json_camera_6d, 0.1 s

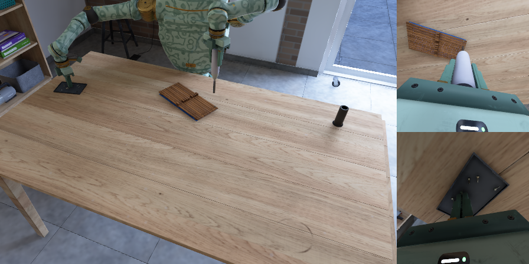R -696 -257 1641, -1 73 68, 64 53 -55, 2. L 75 -312 1330, -1 73 68, 72 48 -50, 36. Base. Camera 948, 1 -73 -68
{"right": {"position": [-0.696, -0.257, 1.641], "rotation": [0.765, -0.436, 0.474, 0.644, 0.527, -0.555], "gripper": 0.002}, "left": {"position": [0.075, -0.312, 1.330], "rotation": [0.694, -0.488, 0.530, 0.720, 0.477, -0.504], "gripper": 0.036}, "base": [0.000, 0.000, 0.000]}

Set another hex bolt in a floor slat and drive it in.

{"right": {"position": [-0.695, -0.268, 1.630], "rotation": [0.760, -0.440, 0.479, 0.650, 0.523, -0.551], "gripper": 0.000}, "left": {"position": [0.076, -0.313, 1.329], "rotation": [0.694, -0.487, 0.531, 0.720, 0.477, -0.504], "gripper": 0.026}, "base": [0.000, 0.000, 0.000]}
